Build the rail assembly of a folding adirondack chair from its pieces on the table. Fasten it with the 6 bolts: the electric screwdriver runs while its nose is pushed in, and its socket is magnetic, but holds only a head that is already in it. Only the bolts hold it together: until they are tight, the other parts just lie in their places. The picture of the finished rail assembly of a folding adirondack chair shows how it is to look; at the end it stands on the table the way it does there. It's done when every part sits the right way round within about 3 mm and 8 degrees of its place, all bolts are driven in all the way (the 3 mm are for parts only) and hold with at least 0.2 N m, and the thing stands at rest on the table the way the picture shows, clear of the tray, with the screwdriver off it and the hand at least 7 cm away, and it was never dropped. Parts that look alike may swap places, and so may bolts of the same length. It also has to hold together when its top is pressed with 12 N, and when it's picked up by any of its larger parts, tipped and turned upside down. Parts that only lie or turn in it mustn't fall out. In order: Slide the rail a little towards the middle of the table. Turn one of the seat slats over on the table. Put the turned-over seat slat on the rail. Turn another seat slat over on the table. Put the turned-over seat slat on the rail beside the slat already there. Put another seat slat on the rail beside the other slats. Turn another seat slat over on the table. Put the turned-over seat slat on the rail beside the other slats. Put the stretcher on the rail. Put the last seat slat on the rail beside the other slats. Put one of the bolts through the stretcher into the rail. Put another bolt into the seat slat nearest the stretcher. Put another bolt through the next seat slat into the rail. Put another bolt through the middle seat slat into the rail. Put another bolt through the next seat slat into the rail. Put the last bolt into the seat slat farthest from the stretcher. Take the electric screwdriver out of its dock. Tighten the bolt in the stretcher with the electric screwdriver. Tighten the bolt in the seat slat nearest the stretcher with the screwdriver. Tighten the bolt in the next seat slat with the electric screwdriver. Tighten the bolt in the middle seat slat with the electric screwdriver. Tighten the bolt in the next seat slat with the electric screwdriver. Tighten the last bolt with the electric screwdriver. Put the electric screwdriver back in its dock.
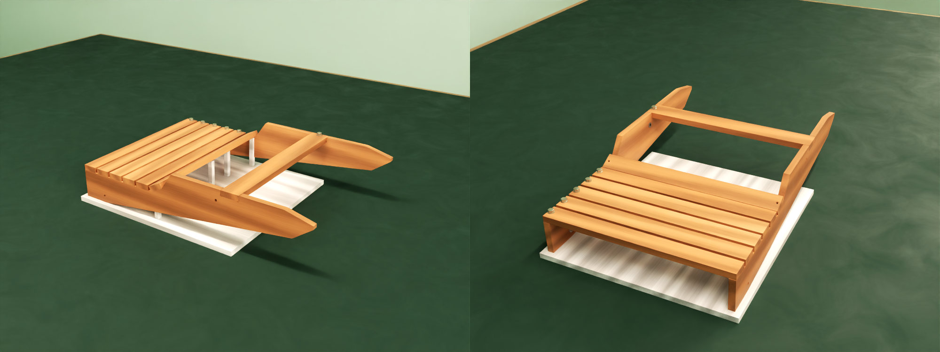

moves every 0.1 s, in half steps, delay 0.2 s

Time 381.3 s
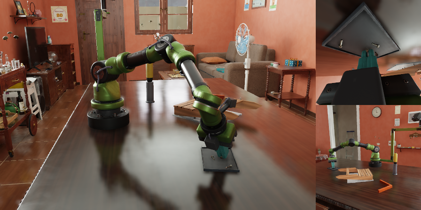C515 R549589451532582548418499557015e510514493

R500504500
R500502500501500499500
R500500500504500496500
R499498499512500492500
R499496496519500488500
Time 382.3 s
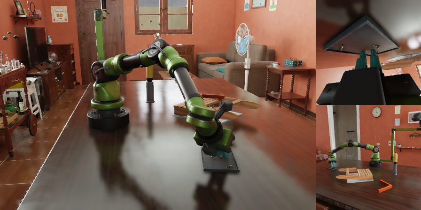C515 R549588449542567562418499557013e502519480

R496498496522500485500
R496500496517500489500
R497500497510500493500
R501502499
R500504500501500499500
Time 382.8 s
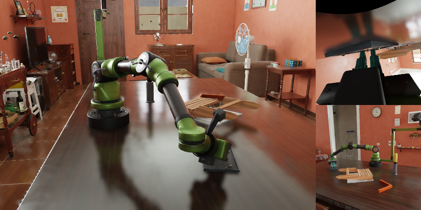C515 R548588448549548572418499557013e495527472

R500504500
R499504499
hold
hold
R499504501500500500487
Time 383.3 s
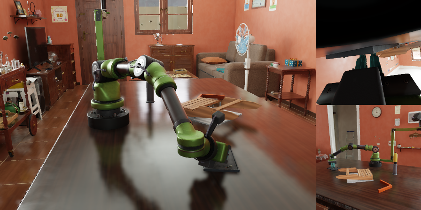C515 R548588448550547573418499557013e494528471

hold
hold
hold
hold
hold
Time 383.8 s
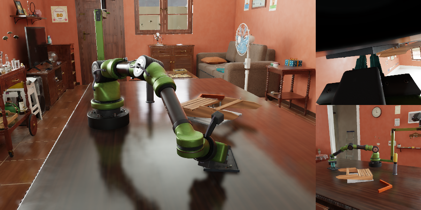C515 R548588448550546573418500557007e494528471

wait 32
R500502503
R500496503
R503484503499500501500
R509466510497500503500
R516454520494500503500
R527450538490498504500
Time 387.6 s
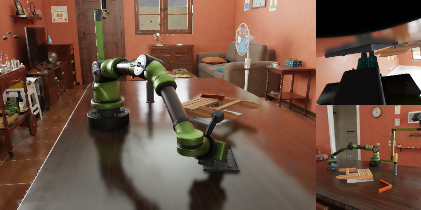C515 R549586449550547572418499557006e495524473

R536450554486496505500
R544452568481496506500
R548458576480496508500
R548464578480496508500
R546470580480494508500
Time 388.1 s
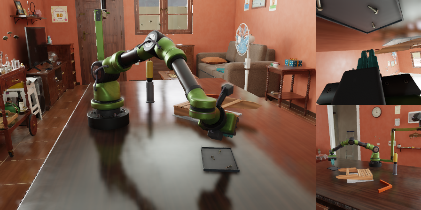C515 R558572462546559567417503555006e505505492

R545474581480494508500
R542476584478496509500
R536478589478496509500
R532480593478494509500
R527482597478494509500e499476599
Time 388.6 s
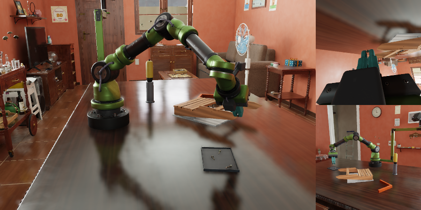C515 R570565485538574555414507550006e510493517

R524482600478494509500
R521484603478494509500
R516488603480494510500
R510490602480492510500
R504492599480492510500
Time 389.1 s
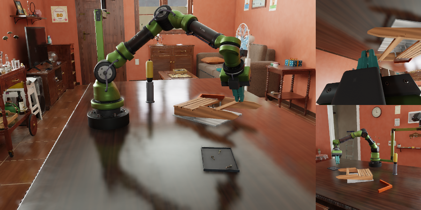C515 R577560512529587540411509544006e507487543

R500494600480494510500e473500580
R496498599480494510500
R490502599478492512500
R486504597478492512500
R482506598481492512500
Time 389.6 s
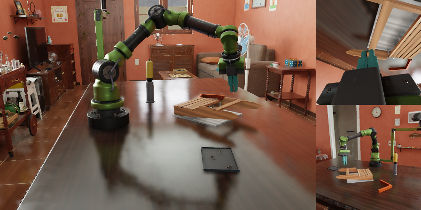C515 R577558538518596523407508536006e500487564

R478508597481492512500
R473512595480492513500
R471516592481494512500
R470526582484494512500e480528549
R472534570485494511500
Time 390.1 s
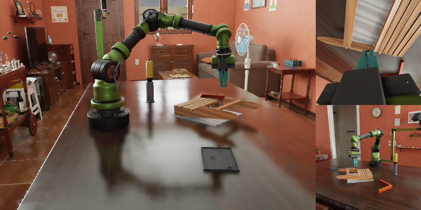C515 R571561565505600505404504528006e492491579

R478536550490496507500
R485534531494498505500
R494526514
R498516504
R500508500
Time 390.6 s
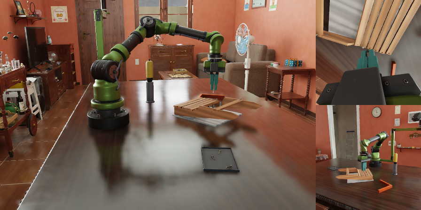C515 R565569579498600494403499524006e490497586

hold
hold
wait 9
R501504504499500499500
R502510509
R502518511
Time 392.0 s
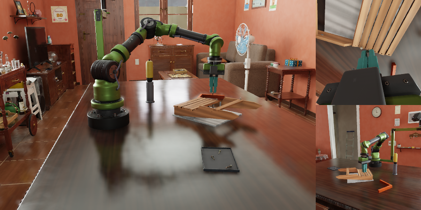C515 R565571579498600495403500524006e490498587

R502522509
R501520504
R501516501
R500512500
R499506499
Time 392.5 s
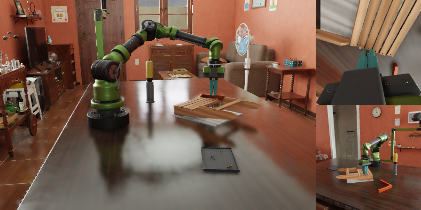C515 R566576581499600494403500524006e491500588

R499504499497500500500
R500502497496500501500
R500504497489500502500
R500506500479500506500
R500504503476500506500
